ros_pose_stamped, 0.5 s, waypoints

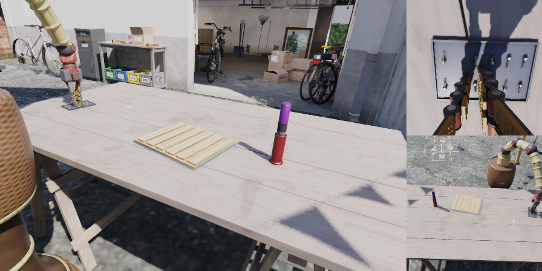R 636 283 23, -1 -4 -100, 99 -15 0, 11. Base. Camera -214 -897 437, 82 40 -41, 45 -89 4
pose: {position: {x: 0.6361, y: 0.2831, z: 0.0225}, orientation: {x: 0.757, y: 0.653, z: -0.014, w: 0.012}}
gripper: {position: 0.0109}
base: {forward: 0.0000, left: 0.0000, turn_left: 0.000}

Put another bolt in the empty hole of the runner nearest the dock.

pose: {position: {x: 0.6360, y: 0.2842, z: 0.0246}, orientation: {x: 0.757, y: 0.653, z: -0.016, w: 0.012}}
gripper: {position: 0.0110}
base: {forward: -0.0001, left: 0.0002, turn_left: 0.000}
